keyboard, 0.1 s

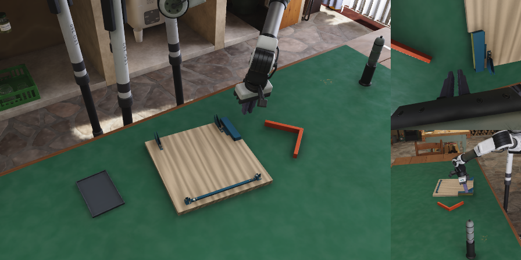R 176 823 1014, -8 98 20, -92 0 -39, 10. Base. Camera 896, 0 67 74, 100 0 0

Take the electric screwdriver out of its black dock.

B 12 15 0.0
